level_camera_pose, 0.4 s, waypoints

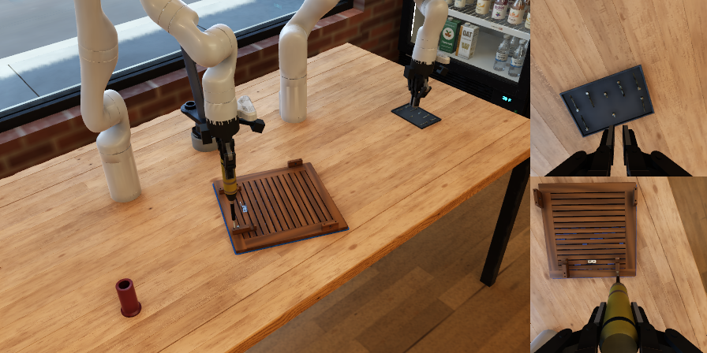R -121 773 1062, 1 100 -1, 24 -1 -97, 33. L 476 932 1632, -7 99 -8, 25 -6 -97, 11. Camera 1770, -2 61 80, 100 4 0
R470693516501600499524499403033 L619733658493599492525494403011

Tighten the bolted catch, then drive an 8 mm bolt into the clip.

R470693516502600499524499403023 L623739663500600499546499411011
